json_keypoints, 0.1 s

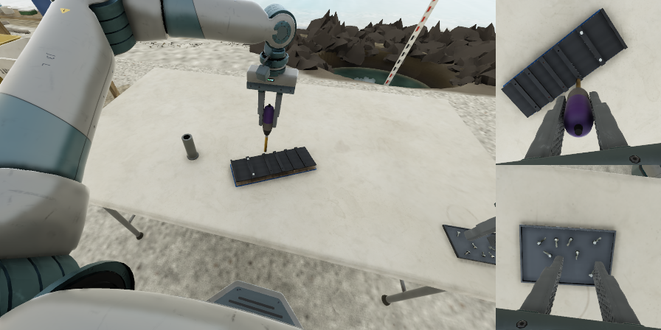R 461 -566 802, -1 1 -100, 3 100 1, 44. L 634 76 949, 1 0 -100, -1 100 0, 33. Base. Head 14 50. Camera 130 16 1333, 62 16 -77, 24 -97 0
{"right": {"points": [462.3, -566.5, 922.0, 459.9, -597.9, 801.8, 462.1, -533.5, 802.2]}, "left": {"points": [632.1, 76.3, 1068.6, 633.5, 102.7, 948.6, 634.0, 49.4, 948.6]}, "base": [0.0, 0.0, 0.000], "head": [0.245, 0.873]}

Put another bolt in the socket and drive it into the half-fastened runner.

{"right": {"points": [459.3, -568.3, 916.6, 458.1, -598.9, 796.5, 460.2, -537.5, 796.6]}, "left": {"points": [632.1, 76.4, 1069.4, 633.7, 86.3, 949.4, 633.9, 66.1, 949.4]}, "head": [0.242, 0.874]}
